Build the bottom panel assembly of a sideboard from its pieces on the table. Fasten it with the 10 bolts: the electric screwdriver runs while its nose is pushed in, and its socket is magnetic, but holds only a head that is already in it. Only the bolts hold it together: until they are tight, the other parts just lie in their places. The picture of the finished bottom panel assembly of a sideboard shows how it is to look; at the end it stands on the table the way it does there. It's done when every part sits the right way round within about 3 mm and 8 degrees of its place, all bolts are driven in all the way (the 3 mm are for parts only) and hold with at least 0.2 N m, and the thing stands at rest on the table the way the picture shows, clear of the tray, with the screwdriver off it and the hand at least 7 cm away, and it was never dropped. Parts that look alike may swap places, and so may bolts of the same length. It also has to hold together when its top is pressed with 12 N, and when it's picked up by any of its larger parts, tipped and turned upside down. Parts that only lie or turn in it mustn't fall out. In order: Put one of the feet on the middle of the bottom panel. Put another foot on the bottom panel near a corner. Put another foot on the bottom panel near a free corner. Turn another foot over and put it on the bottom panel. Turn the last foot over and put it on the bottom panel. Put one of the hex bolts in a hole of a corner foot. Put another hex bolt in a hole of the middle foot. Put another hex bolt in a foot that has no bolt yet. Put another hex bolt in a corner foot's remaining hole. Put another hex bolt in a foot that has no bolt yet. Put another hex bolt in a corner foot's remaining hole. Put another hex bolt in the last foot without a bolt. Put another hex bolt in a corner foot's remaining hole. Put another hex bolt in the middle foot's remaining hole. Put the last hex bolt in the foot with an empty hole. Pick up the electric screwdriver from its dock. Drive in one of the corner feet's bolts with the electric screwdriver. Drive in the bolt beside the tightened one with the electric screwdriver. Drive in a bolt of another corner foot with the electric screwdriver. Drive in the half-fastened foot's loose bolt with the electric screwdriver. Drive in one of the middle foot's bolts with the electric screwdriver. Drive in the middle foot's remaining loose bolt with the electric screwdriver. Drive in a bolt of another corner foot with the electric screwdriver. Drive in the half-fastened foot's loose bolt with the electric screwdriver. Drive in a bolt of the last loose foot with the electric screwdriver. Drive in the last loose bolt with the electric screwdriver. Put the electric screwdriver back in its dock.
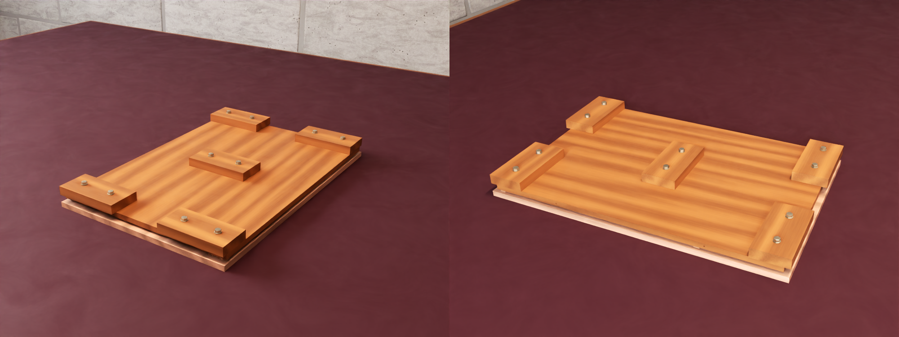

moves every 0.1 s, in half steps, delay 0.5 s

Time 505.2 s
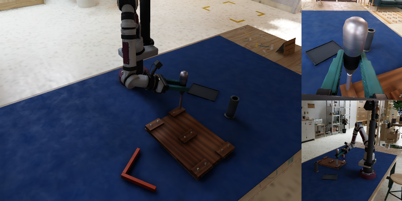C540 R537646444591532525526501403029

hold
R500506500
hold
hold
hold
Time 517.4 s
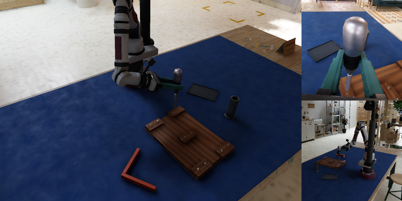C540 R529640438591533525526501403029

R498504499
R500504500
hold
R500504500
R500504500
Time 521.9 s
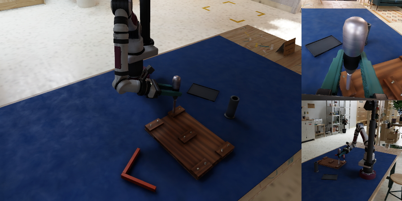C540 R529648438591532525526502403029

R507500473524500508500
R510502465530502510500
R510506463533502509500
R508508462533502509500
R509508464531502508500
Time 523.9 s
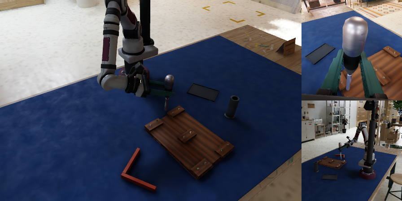C540 R519635423593532518512519403029

hold
hold
hold
hold
hold
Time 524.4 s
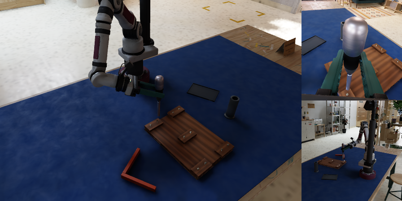C540 R510638423594532505505502400029

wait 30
R498506499
R497514500
R497518500499500502500
R497520500
R497520500
R494520501
R497516500
R499512502
R500506500
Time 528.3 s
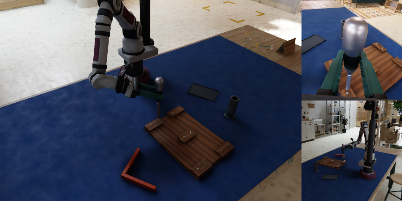C540 R510640423594533505505502400029

R498506499
R500506500
R500508500
R500510500
R500512500
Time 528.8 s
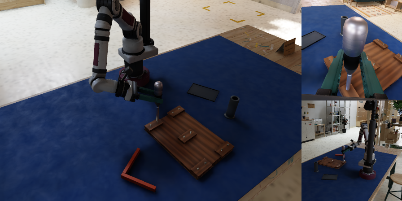C540 R510645423594533505505501400029

hold
R499508502
R499506502
hold
hold
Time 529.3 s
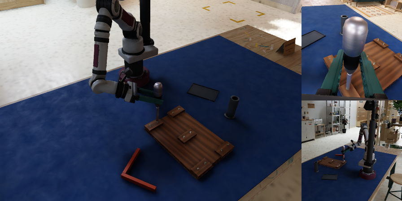C540 R509646423594533505505501400029

R500506503500500503500
hold
R499508502
hold
hold
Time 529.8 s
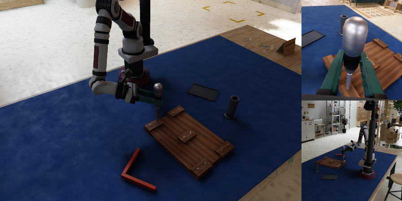C540 R509647423595532505505501400029

hold
hold
hold
R502510501
hold
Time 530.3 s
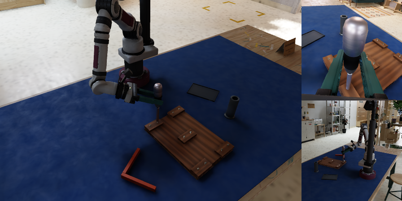C540 R509647423595532505505500400029

R500510503
hold
hold
hold
hold
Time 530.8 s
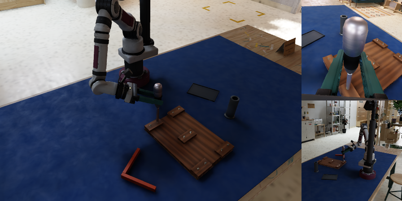C540 R509647423595532505505500400029

hold
R500512503
hold
R500500500500500500500
R502500501
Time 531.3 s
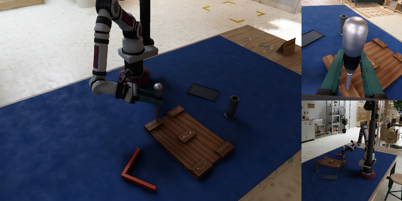C540 R509647423595532504505500400029

hold
hold
R499504502502500501500
hold
hold
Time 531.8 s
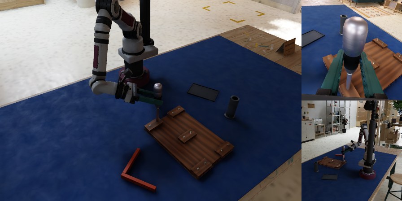C540 R509647423595532504505500400029

R502502501
hold
hold
hold
hold
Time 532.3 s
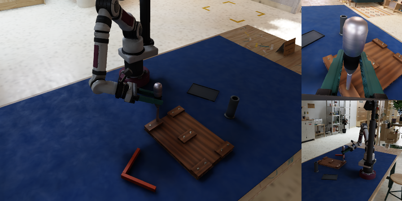C540 R509646423595532504504500400029

hold
hold
hold
hold
hold
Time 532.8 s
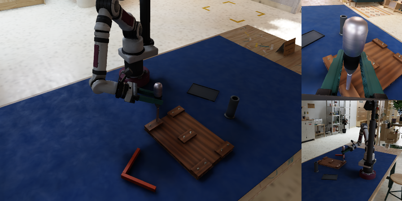C540 R509646423594533504504500400029

hold
hold
hold
hold
hold
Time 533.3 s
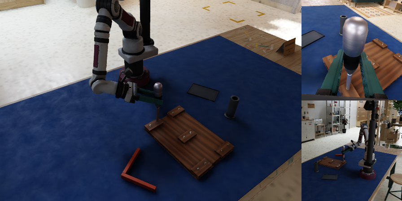C540 R509646423595532504504500400029

hold
hold
hold
hold
hold
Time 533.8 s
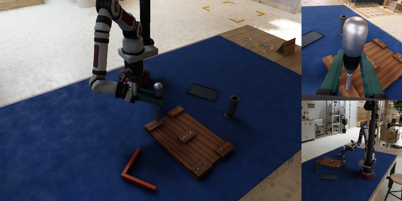C540 R509646423595532504504500400029

hold
hold
hold
hold
hold
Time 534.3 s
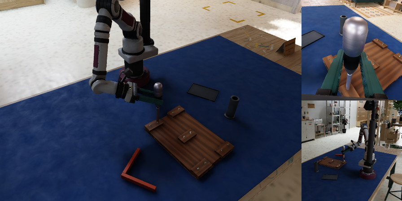C540 R509646423595532504504500400029

hold
hold
hold
hold
hold
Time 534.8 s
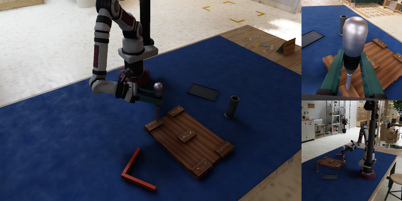C540 R509646423595532504504500400029

hold
hold
hold
hold
hold
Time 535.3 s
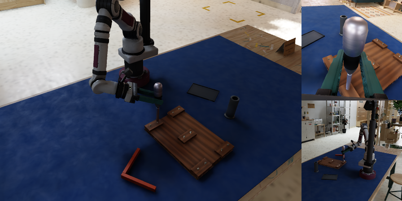C540 R509646423595532504504500400029

hold
hold
hold
hold
hold
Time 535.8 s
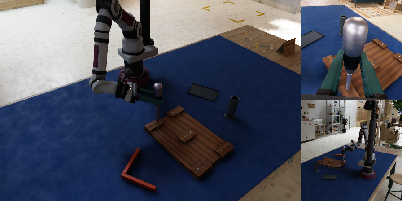C540 R509646423595532504504500400029

hold
hold
hold
hold
hold
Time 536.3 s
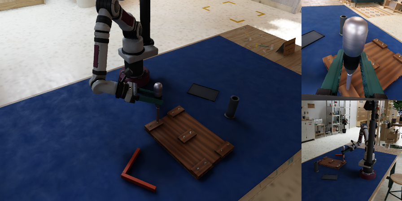C540 R509646423595532504504500400029

hold
hold
hold
hold
hold
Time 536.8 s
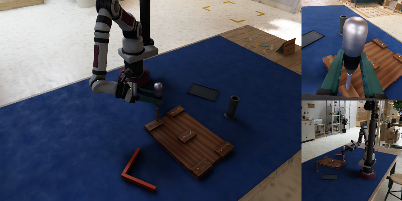C540 R509646423595532504504500400029

hold
hold
hold
hold
hold
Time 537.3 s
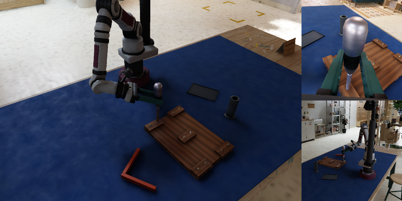C540 R509646423595532504504500400029

hold
hold
hold
hold
hold
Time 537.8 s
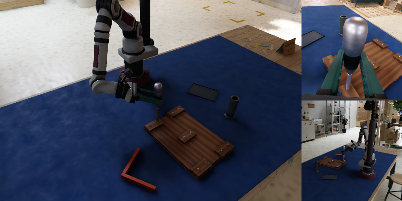C540 R509646423595532504504500400029

hold
hold
hold
hold
hold
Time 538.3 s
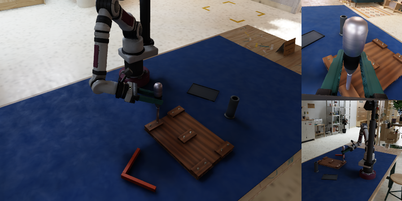C540 R509646423595532504504500400029

hold
hold
hold
hold
hold
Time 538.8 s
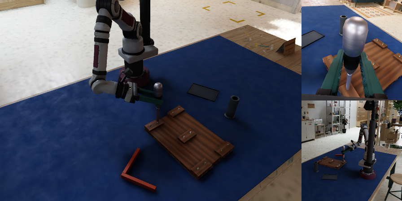C540 R509646423595532504504500400029

hold
hold
hold
hold
hold
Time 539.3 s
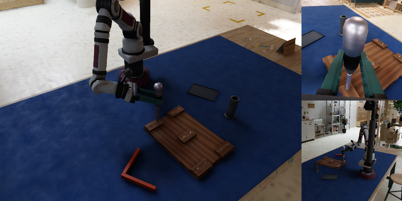C540 R509646423595532504504500400029

hold
hold
hold
hold
hold
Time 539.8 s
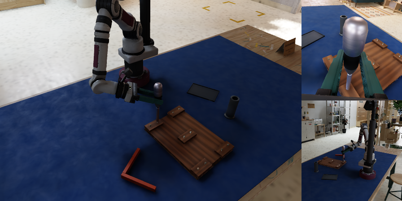C540 R509646423595532504504500400029

hold
hold
hold
hold
hold
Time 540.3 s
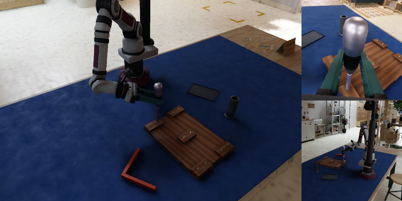C540 R509646423595532504504500400029

hold
hold
hold
hold
hold
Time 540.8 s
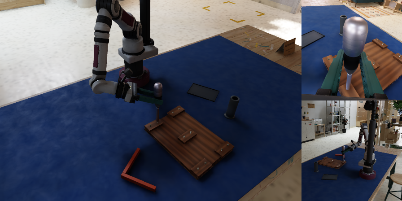C540 R509646423595532504504500400029

hold
hold
hold
hold
hold
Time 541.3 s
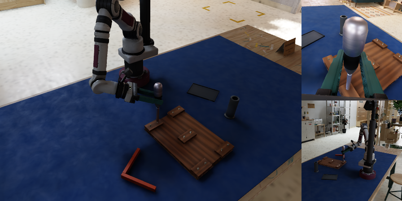C540 R509646423595532504504500400029

hold
R499504502500498503500
hold
R500502503
R500498503500500503500
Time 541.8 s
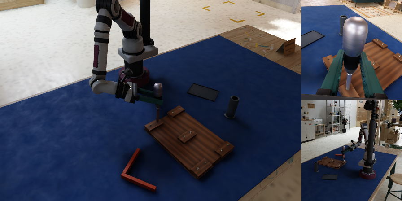C540 R509646423595532504504500400029

R500498503502500504500
R500500503503498502500
hold
hold
R500502500502500501500
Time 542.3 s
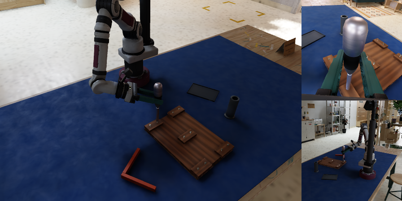C540 R509646423594533505505500400029

hold
hold
hold
hold
hold
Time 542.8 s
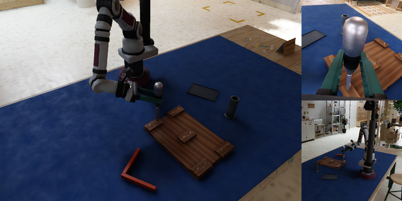C540 R510646423594534506506501400029

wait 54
R500500500
R500500500500500500500
R500498500498500499500
hold
R500498500498502499500
hold
hold
hold
hold
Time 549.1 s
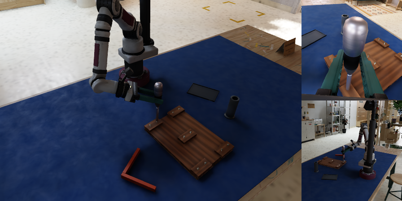C540 R510646423594534506506502400029

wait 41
R501500498
hold
hold
hold
hold
hold
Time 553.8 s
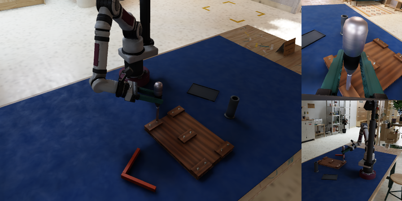C540 R510646423594534505505501400029

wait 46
R500500500
R500502500
R500504500
R500506500
R500510500
R500510500
hold
hold
hold
hold
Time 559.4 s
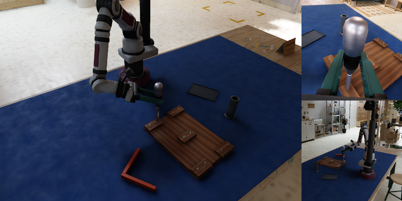C540 R510646423594534505505501400029

hold
hold
R502506501
hold
hold
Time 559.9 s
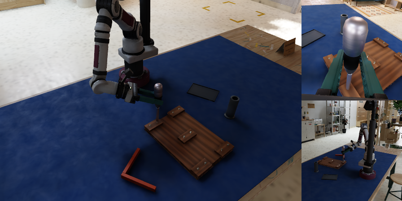C540 R510647423594533505505501400029

hold
R500506500
hold
hold
hold
